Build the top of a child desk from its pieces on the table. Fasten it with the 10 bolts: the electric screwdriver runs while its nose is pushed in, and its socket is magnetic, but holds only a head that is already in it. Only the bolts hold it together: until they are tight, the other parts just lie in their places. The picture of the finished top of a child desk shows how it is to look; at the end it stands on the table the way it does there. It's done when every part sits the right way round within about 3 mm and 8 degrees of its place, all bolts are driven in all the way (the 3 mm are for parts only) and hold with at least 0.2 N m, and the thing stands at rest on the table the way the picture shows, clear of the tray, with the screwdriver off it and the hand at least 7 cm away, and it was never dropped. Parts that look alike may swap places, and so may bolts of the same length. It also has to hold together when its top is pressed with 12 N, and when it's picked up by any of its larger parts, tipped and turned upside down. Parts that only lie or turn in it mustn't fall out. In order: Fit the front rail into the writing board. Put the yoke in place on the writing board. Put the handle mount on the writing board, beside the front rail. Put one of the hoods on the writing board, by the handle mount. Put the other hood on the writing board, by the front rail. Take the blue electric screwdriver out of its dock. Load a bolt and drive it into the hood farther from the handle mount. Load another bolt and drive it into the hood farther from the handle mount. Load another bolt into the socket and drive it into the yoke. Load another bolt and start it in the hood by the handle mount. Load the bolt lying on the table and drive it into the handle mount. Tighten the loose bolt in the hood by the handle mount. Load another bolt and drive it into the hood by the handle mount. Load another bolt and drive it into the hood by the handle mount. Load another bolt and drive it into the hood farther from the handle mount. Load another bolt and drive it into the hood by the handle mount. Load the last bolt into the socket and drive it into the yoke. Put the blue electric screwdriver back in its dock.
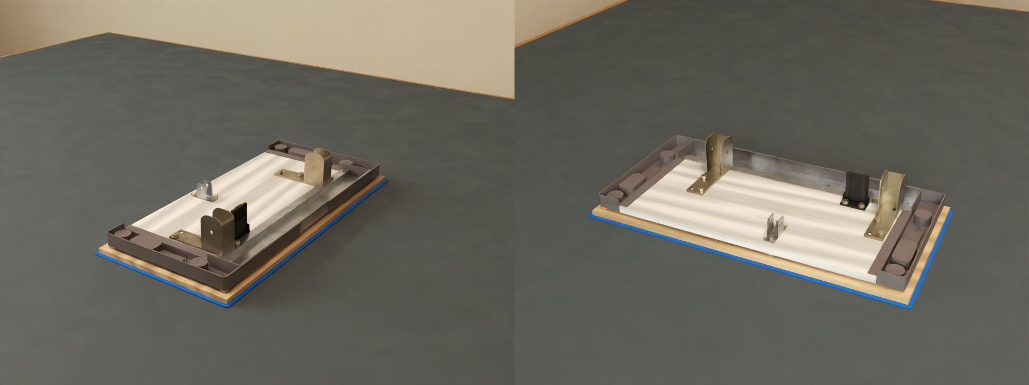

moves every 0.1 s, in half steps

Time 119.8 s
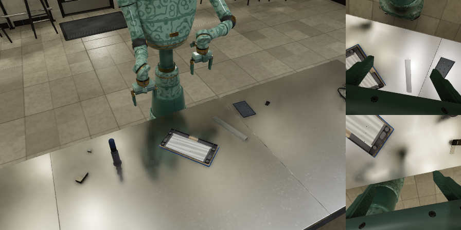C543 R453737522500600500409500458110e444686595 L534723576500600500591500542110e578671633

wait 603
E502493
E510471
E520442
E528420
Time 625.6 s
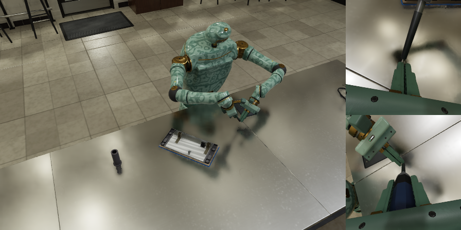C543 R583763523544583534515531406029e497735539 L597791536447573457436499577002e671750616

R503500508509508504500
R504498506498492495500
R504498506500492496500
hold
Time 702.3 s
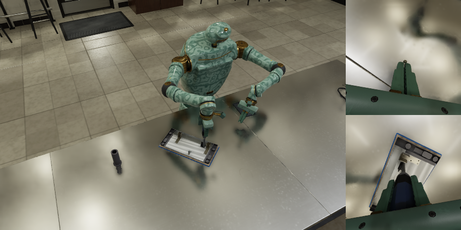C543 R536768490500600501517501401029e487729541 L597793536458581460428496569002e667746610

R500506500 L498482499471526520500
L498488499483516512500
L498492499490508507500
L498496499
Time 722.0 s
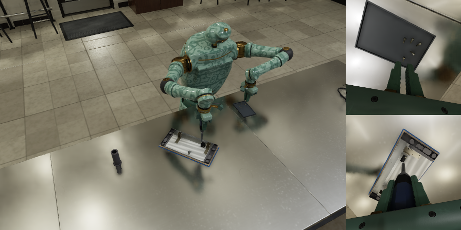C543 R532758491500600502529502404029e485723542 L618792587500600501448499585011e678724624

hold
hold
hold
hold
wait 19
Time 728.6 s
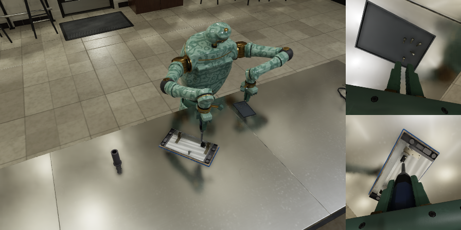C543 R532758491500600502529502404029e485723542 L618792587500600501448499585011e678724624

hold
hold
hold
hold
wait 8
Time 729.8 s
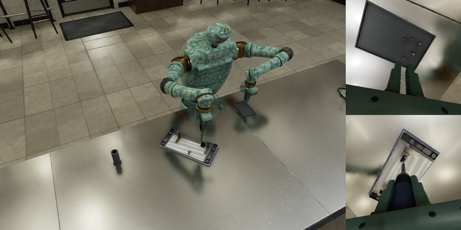C543 R532758491500600502529502404029e485723542 L618792587500600501448499585011e678724624

hold
L500500500
L499510502
R499498502 L500522504
R500504500 L500532504
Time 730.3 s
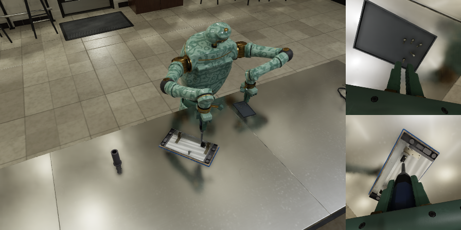C543 R532758491500600502529502404029e485723542 L618795588501600501448499585011e678726624

R500508500 L500538504
R499514502 L501532503
R501520503 L501516503
R501522503 L499506502
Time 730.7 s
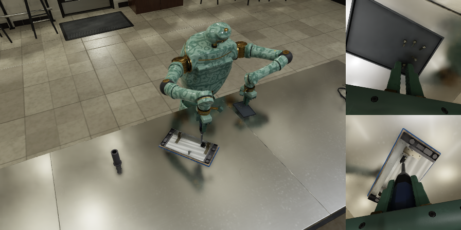C543 R532762491500600502529502404029e484726542 L618801588501600501448499585011e678729623

R501520503
R500514504 L499500502
R500510504 L499500502500502500497
R501504503 L499500502500502500505
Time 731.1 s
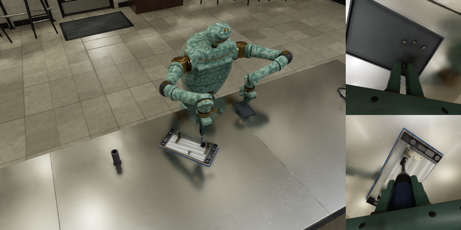C543 R533766491500600502529502404029e483728541 L618802588500600501449499586008e678730623

R499502502
R499500502
R497502501
R500502500
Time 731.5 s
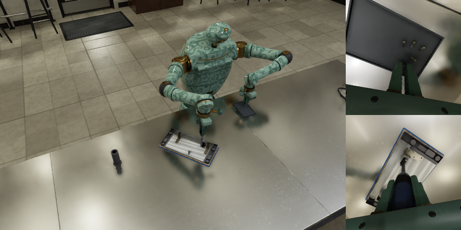C543 R533767491500600502529502404029e483729541 L618802588500600501449499586007e678730623

R500500500
R499498502
R499498502
hold
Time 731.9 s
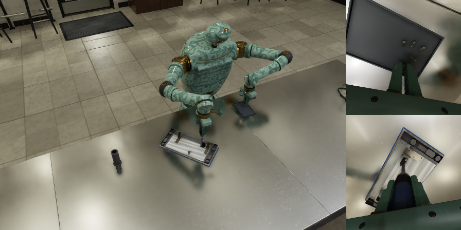C543 R532767491500600502529502404029e483729541 L618802588500600501449499586007e678730623

hold
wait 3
R499500502 L498498499
R499504502 L499498497
R499508502 L497498492
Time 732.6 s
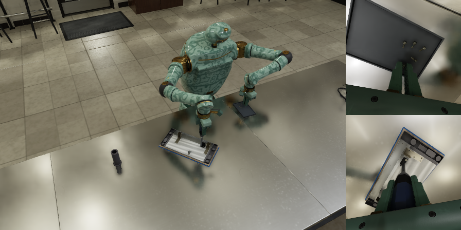C543 R532768491500600502529502404029e483729541 L618801587500600501449499586007e678730623

R499512502 L494498484
R499512502 L493498481
R499510502 L493498486498500499514
L497498492498500499504
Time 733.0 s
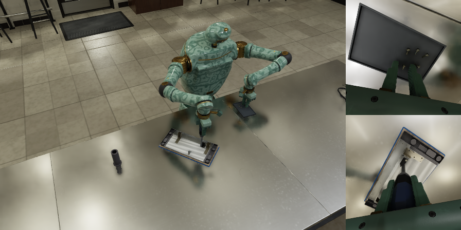C543 R532769492500600501529501404029e483730541 L616801584501600501449500586021e676730620

hold
hold
L498500499
hold
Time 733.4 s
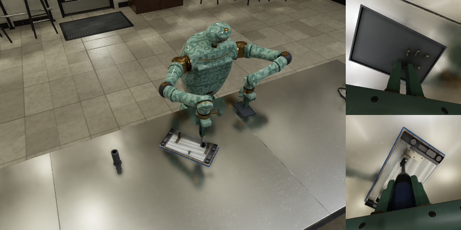C543 R532769492500600501529501404029e483730541 L616801584501600501449500586011e676730620

hold
hold
hold
L502496501
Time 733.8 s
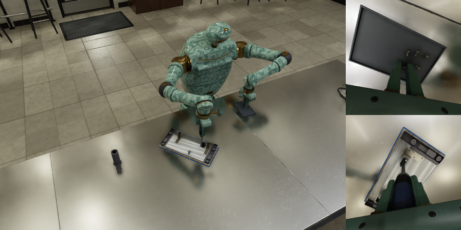C543 R532769492500600501529501404029e483730541 L616801584501600501449500586011e676730620

L504490502500500500503
L506488505
L510490507500500500496
L510492507
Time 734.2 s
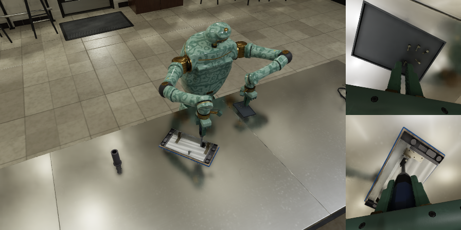C543 R532769492500600501529501404029e483730541 L618799585501600500449500586009e677728622

hold
hold
hold
hold
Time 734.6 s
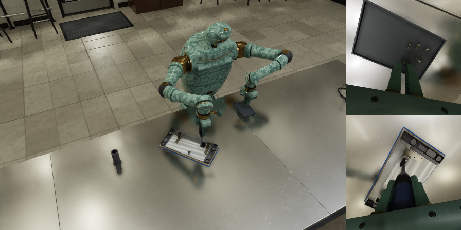C543 R532769492500600501529501404029e483730541 L618799585501600501449500586009e678728623

hold
hold
hold
hold
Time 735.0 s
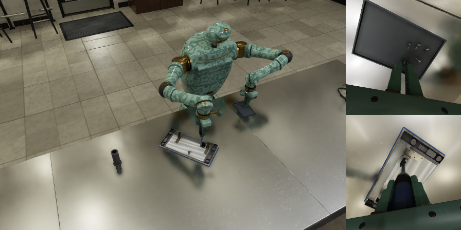C543 R532769492500600501529501404029e483730541 L618799585501600501449500586009e678728623

hold
hold
hold
R499506502
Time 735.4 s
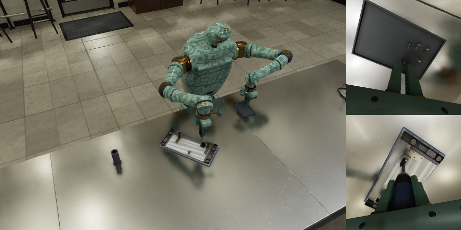C543 R532769492500600501529501404029e483730541 L618799585501600501449500586009e678728623

hold
hold
L500500500
L501506503500504500500
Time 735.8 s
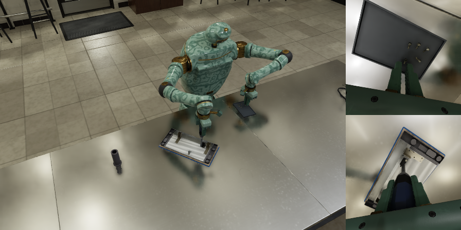C543 R532769492500600501529501404029e482730541 L618799585501600501449500586009e678728623

R500508500 L503510503500508500500
L501512503500506500500
L499510502500504500500
R500508500 L499506502
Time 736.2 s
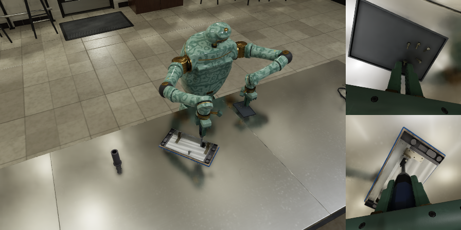C543 R532769492500600502529502404029e483730541 L619801586501600500453500588009e678729623

hold
L499502502
L500502500500500500491
hold
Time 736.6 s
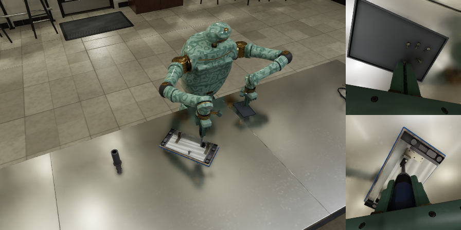C543 R532769492500600502529502404029e483731541 L619802586501600500453500588004e678730623

hold
hold
hold
hold
